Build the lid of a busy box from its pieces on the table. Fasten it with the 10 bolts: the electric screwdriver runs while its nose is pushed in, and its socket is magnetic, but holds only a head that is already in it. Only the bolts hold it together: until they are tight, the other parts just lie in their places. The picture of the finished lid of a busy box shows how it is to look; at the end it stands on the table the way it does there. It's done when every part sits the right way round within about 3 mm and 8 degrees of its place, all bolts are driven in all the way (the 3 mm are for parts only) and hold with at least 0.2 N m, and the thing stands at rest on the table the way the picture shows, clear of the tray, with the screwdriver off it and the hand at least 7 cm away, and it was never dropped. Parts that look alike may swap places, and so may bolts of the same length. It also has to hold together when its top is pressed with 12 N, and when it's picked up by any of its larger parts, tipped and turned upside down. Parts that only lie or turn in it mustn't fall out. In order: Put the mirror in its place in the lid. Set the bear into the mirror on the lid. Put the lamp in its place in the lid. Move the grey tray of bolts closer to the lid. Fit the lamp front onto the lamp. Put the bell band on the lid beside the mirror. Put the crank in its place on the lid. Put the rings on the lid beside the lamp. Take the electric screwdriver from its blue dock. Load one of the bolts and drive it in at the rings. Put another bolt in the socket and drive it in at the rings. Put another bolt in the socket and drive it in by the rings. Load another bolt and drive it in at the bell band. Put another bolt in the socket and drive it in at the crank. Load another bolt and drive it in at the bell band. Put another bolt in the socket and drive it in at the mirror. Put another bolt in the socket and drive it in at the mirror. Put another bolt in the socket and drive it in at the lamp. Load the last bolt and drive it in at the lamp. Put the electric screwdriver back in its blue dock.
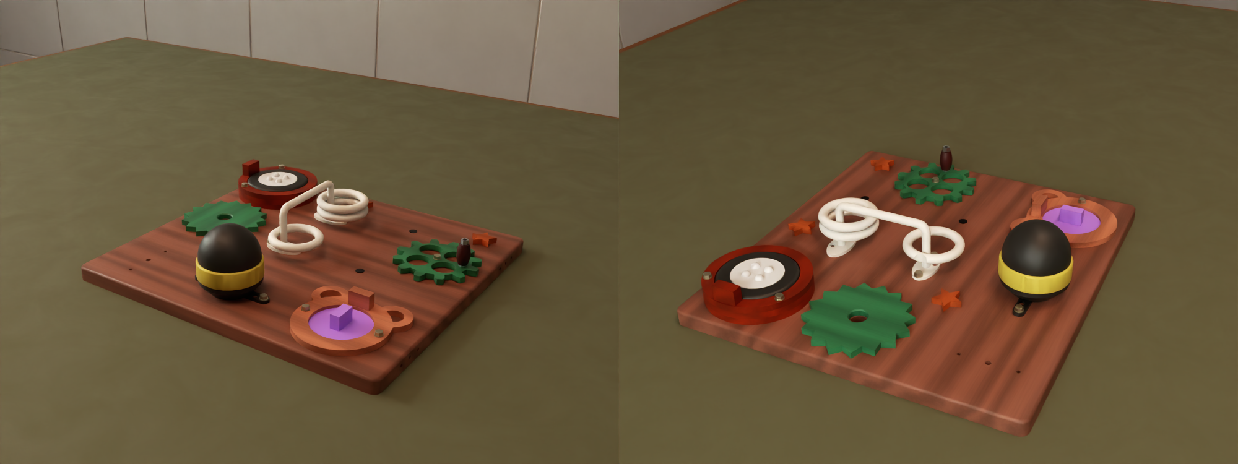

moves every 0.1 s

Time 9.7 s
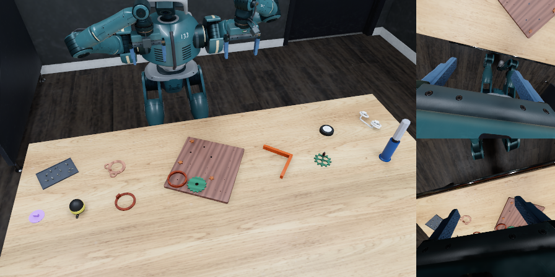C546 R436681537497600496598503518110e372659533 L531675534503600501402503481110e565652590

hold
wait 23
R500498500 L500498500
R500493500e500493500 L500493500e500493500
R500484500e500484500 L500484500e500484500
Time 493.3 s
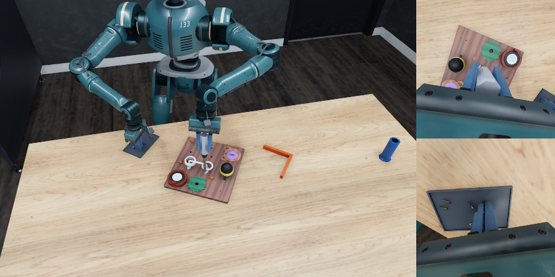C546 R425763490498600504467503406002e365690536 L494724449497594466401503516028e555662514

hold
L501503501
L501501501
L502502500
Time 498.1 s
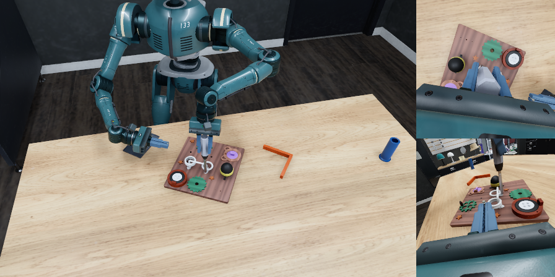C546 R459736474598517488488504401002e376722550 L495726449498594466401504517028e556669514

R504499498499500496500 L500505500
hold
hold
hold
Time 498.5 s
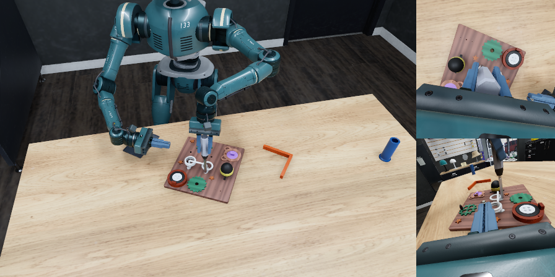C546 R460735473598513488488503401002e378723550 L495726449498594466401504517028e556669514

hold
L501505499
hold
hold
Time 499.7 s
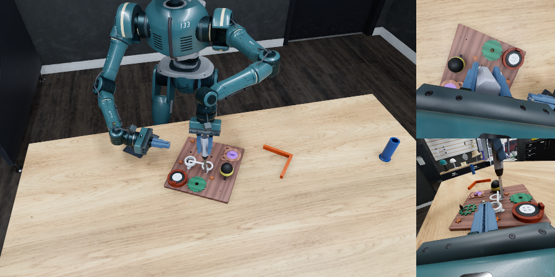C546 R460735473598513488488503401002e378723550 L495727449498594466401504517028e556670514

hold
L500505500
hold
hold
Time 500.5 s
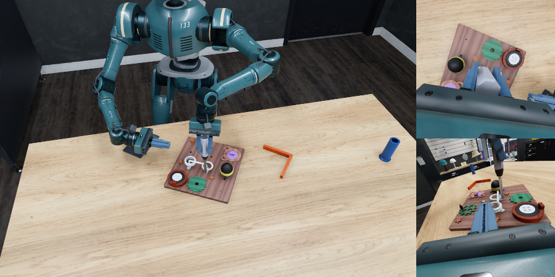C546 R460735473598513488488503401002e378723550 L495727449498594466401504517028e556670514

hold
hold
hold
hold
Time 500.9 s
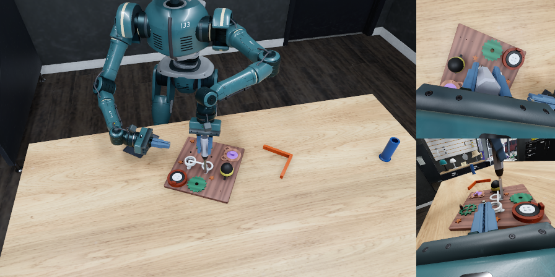C546 R460735473598513488488503401002e378723550 L495727449498594466401504516028e556670514

hold
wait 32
L500498500
L500478501
R500500500 L496460503
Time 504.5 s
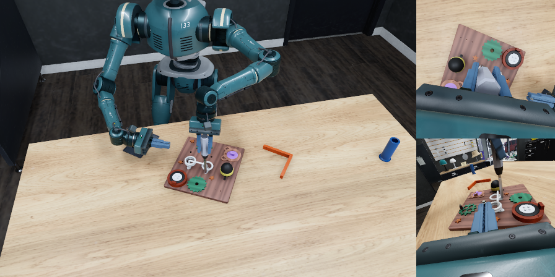C546 R460736473598513488488503401002e378723550 L495724449498594466401504516028e556668514

L486454509
L474464515
L466472518
L461476520
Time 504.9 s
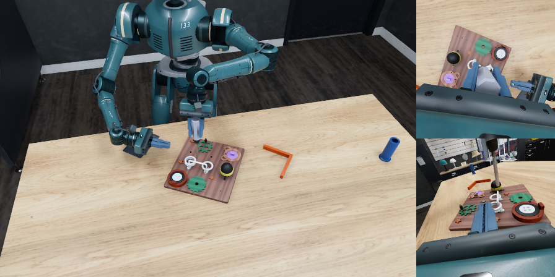C546 R460735473598513488488503401002e378723550 L485708455498594466401504517028e551661512

L457477522
L457478523
L460482523
L464486521
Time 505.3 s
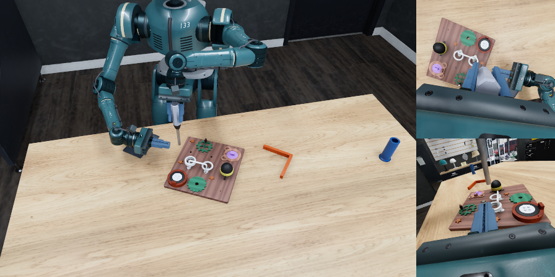C546 R460735473598513488488503401002e378723550 L467699465498594466401504516028e539656508

L472494515
L482501509
L491508504
L496512501
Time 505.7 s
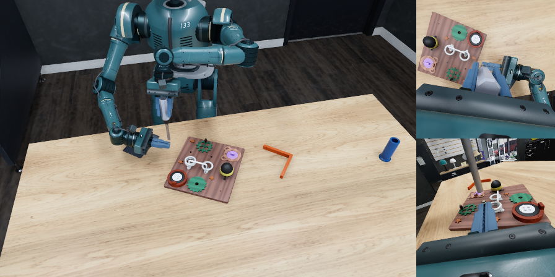C546 R460735473598513488488503401002e378723550 L458699469498594466401504516028e532655507

L499512499
L500509499
L500507500
L500506500
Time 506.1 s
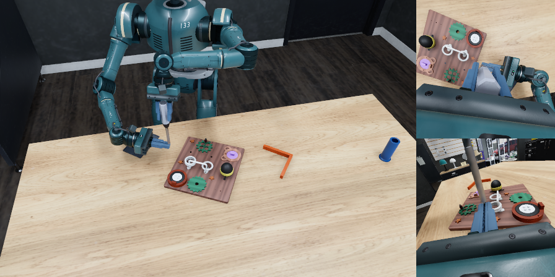C546 R460736473598513488488503401002e378723550 L458703469498594466401504516028e532657506

L500506500
L500506500
L500506500
L500506500
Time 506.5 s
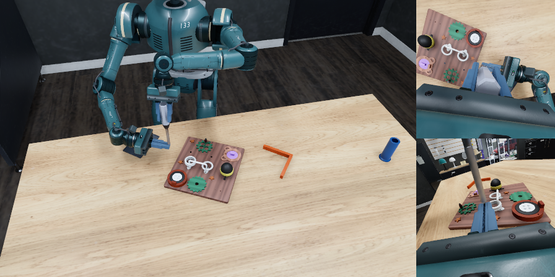C546 R460736473598514488487503401002e378723550 L458704469498594466401504516028e532658506

hold
L500504500
L500500500
L500499500
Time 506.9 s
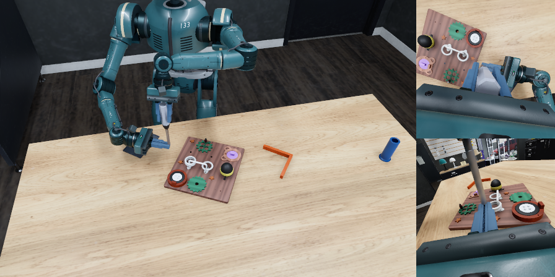C546 R460736473598514488488503401001e378723550 L458705469498594466401504516028e532657506

L500500500
hold
hold
hold
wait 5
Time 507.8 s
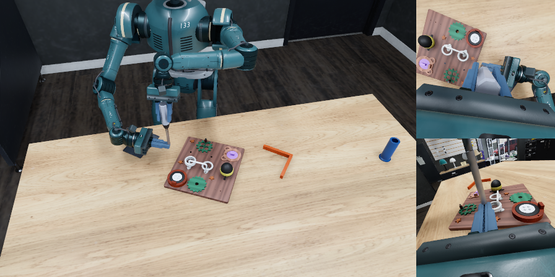C546 R460736473598513488488503401001e378723550 L458704469498594466401504517028e532657506

hold
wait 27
R500499500500500499514
R500499500500500499507
hold
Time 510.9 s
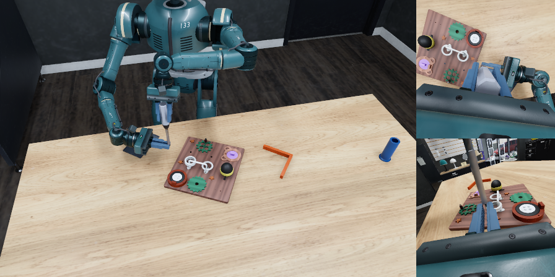C546 R460736473598513488488503401009e378723550 L458704469498594465401504516028e532657506

hold
hold
R497498500 L500499500
R493498501 L500497501
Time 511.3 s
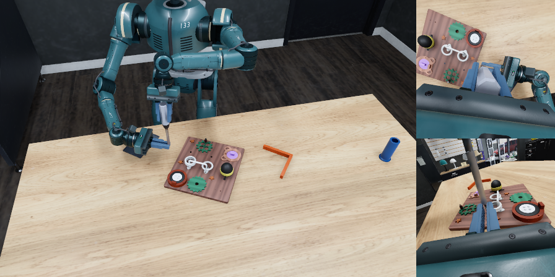C546 R460735473598513488488503401006e378723550 L458704469498594466401503517028e532657506

R487498502499500501500 L501494500
R481499504498500502500 L503492500
R478503506496499506500 L508490499
R478505509492498511500 L516491497
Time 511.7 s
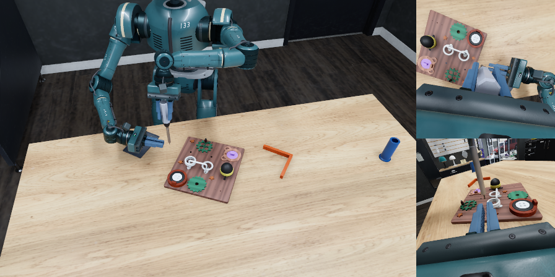C546 R453735475598517488488499401006e372722552 L459701469498594466401504516028e533656507

R481507511488497517500 L528496495
R483509512485495522500 L538501493
R484509513484493525500 L544505493e537503512
R483509513484491525500 L546506492
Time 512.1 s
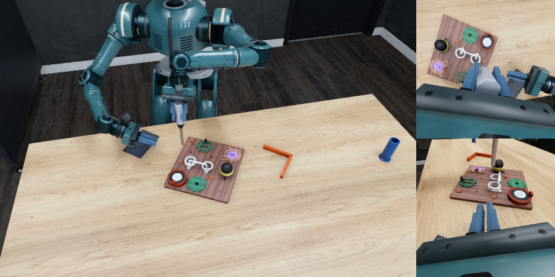C546 R446740481589543488499476403006e361715554 L474702466498594466401503517028e546657510

R482509514485489526500 L549506492
R483510514486487525500 L550507492
R483508513487486525500 L551507492
R482508513488485525500 L551506492
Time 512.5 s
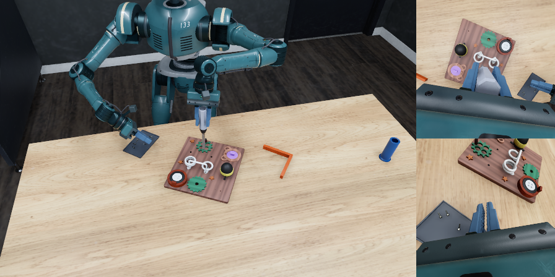C546 R438745488569572490529461413006e354706553 L496705462498594466401503517028e563661518

R482507513489483525500 L547506493
R482507514491482525500 L544508493
R483507515493481524500 L536512493
R482507515494480523500 L526516494
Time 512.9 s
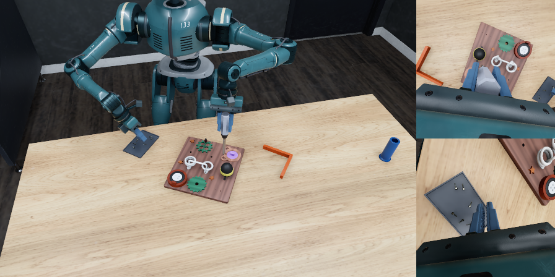C546 R429750494540591493564467431006e353699550 L515709459497594466401503517028e573664527

R482506514496480523500 L515518497
R481505513497479524500 L507520499
R483504512499480521500 L501519499
R484504511501483518500 L499517500
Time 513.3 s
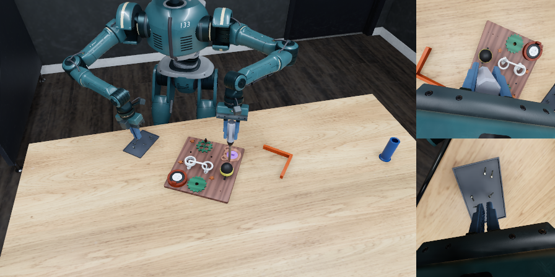C546 R420753500509599496589490456006e354693546 L519718458498594466401504517028e575668529

R488503508501488513500 L499511500
R494502505501493508500 L500506501
R497501502501496504500
hold
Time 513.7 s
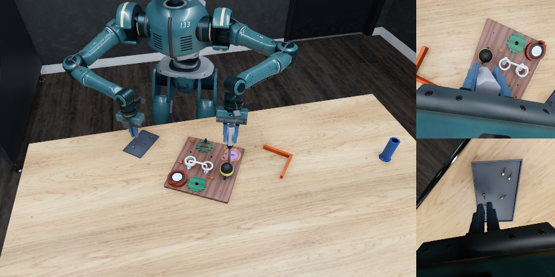C546 R416753503496600498595503468006e356691543 L519721458498594466401504517028e575669529

R500500500
L500499500
hold
hold
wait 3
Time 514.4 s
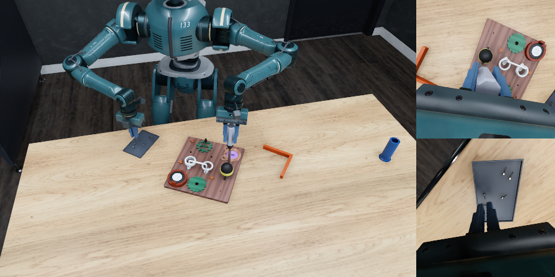C546 R416753503496600498595503468006e356691543 L519721458498594466401504517028e575669529

hold
hold
hold
hold
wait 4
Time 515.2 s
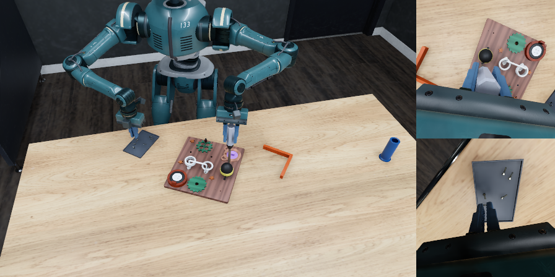C546 R416753503496600498595503468006e356691543 L519721458498594466401504517028e575669529

hold
hold
hold
hold
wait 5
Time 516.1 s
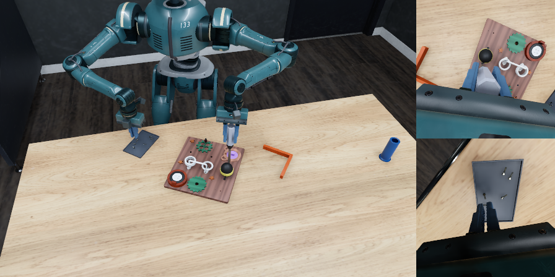C546 R416753503496600498595503468006e356691543 L519721458498594466401504517028e575669529

hold
hold
hold
hold
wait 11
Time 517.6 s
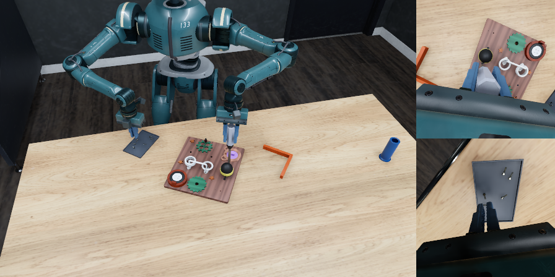C546 R416753503496600498595503468006e356691543 L519721458498594466401504517028e575669529

hold
hold
hold
hold
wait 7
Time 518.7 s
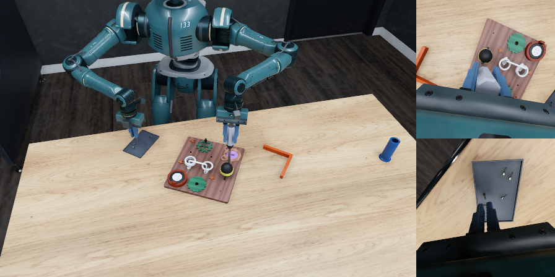C546 R416753503496600498595503468006e356691543 L519721458498594466401504517028e575669529

hold
hold
hold
hold
R500501500
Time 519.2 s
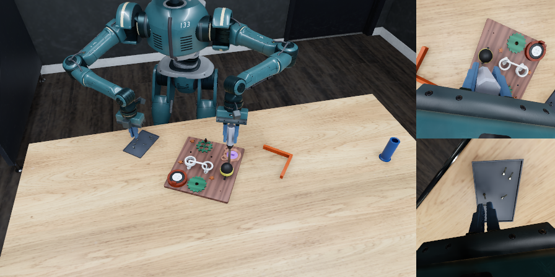C546 R416753503496600498595503468006e356691543 L519721458498594466401504517028e575669529

R500503501
R500506501 L499500499
R500510501 L499500497
R500514501 L499501497e498497498
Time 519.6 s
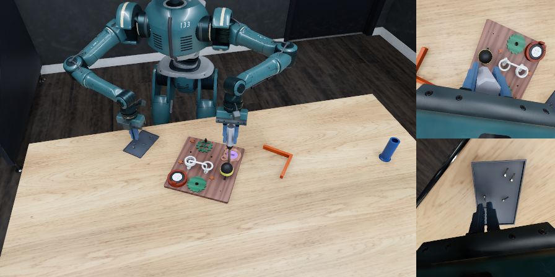C546 R416757503496600498595504468006e356693544 L519722457498594466401504517028e575669528

R500515501500499500500 L499502497
R500514501 L500503498
R500511501 L500505500
R500506500 L500506500
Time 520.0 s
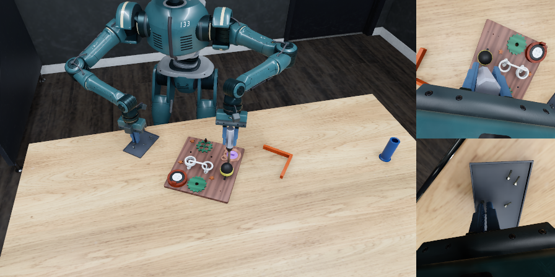C546 R416762503496600498595503469006e357695544 L519724456498594466401504517028e574669528

R499505500 L500506500
R499505500500500500497 L500506500
L500507500
R499505500
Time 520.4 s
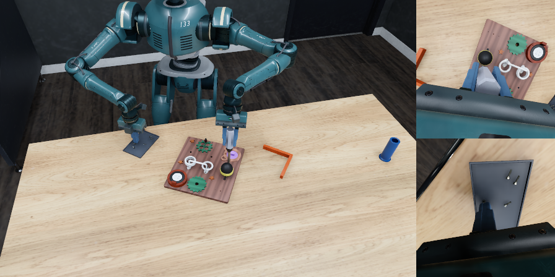C546 R416762503496600497595503469000e357695544 L519725456498594466401504517028e574669528

hold
hold
hold
hold
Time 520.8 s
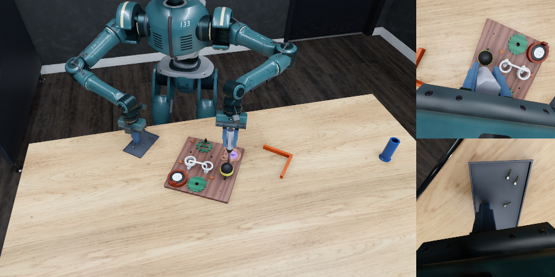C546 R416762503496600497595503469000e357695544 L519725456498594466401504517028e574669528

hold
hold
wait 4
R498505501500500501510
hold
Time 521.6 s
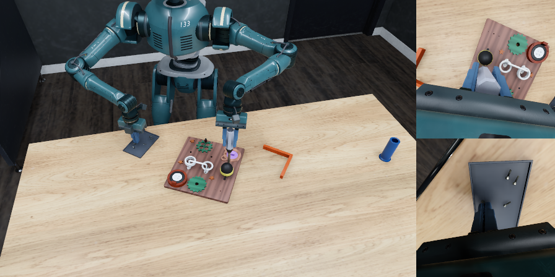C546 R416762503496600497595503469006e357695544 L519725456498594465401504517028e574669528

hold
hold
hold
R499504500
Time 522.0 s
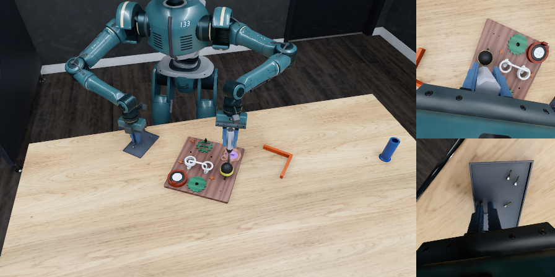C546 R416762503496600497595503469010e357695544 L519725456498594465401504517028e574669528

R499502500
R499499500
R499495500
R500489499
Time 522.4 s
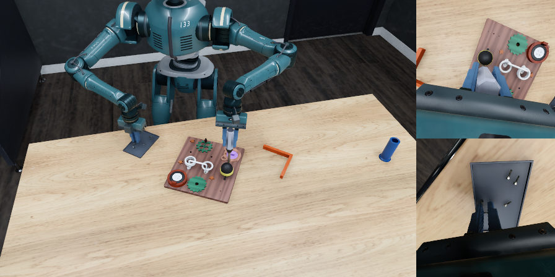C546 R416761503495600497595504469010e357694544 L519725456498594466401504517028e574669528

R501484499
R500484500
R499487500
R499491500
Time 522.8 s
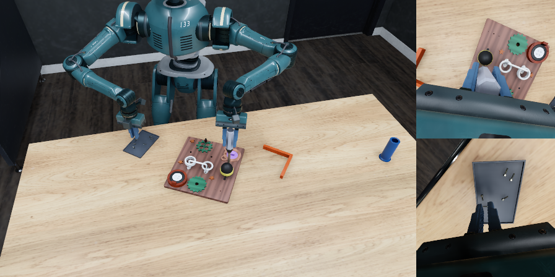C546 R416754503495600497595504469010e356692544 L519725456498594466401504517028e574669528

R500494500
hold
hold
R500500500
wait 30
L500501500
L500502500
L501503500
L501505499
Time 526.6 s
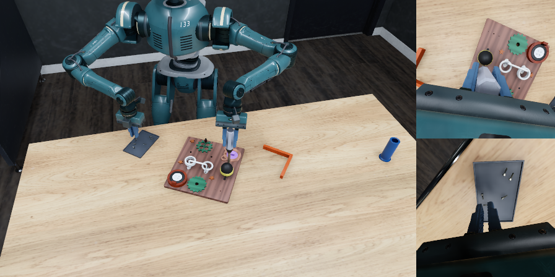C546 R416753503495600497595504469010e356691543 L519725456498594466401504517028e574669528

L501505499
L500505499
hold
L501505500
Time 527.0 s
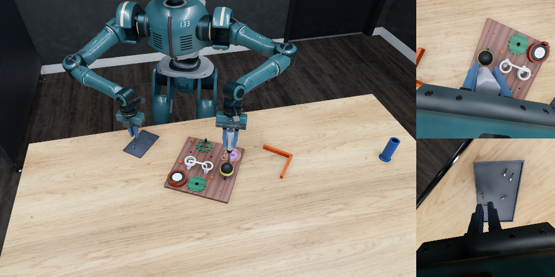C546 R416753503495600497595504469010e356691543 L519726456498594466401504517028e574670527

hold
L501505499
hold
hold
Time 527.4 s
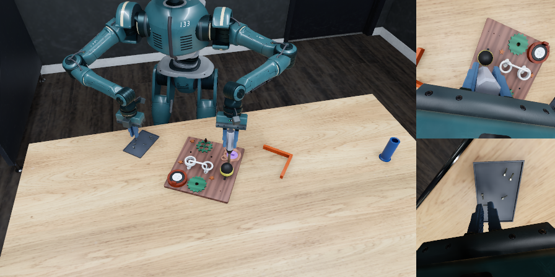C546 R416753503495600497595504469010e356691543 L519726456498594466401503517028e574670528

hold
hold
hold
hold
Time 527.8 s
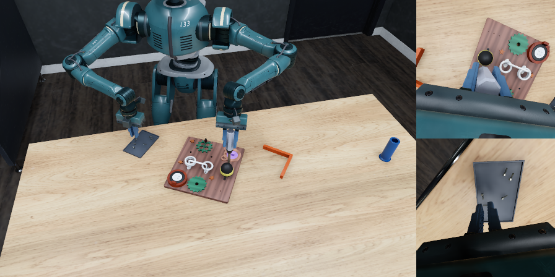C546 R416753503495600497595504469010e356691543 L519726456498594466401503517028e574670528

hold
L501505499
hold
L500505500
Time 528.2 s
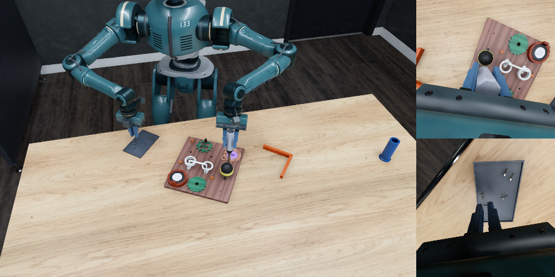C546 R416753503495600497595504469010e356691543 L519727456497594466401503517028e574670528

hold
L500505500500500500500
L501505499
hold
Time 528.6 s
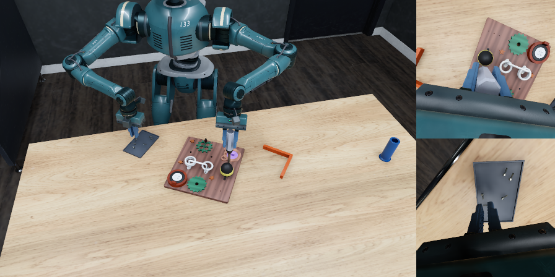C546 R416753503495600497595504469010e356691543 L519727456498594466401503516028e574670528

hold
L501505500
hold
hold
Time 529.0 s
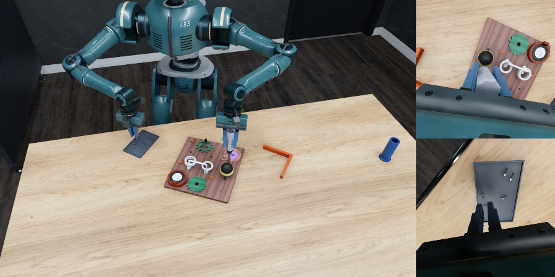C546 R416753503495600497595504469010e356691543 L519727456497594466401503516028e574670528

hold
hold
hold
hold
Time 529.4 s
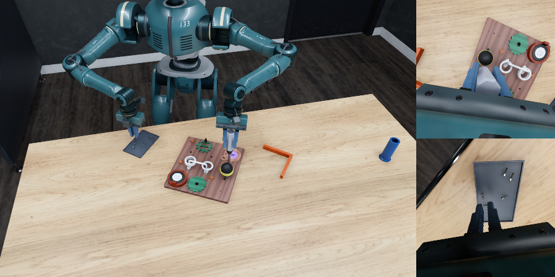C546 R416753503495600497595504469010e356691543 L519727456497594466401503516028e574670528

hold
hold
hold
L501505500
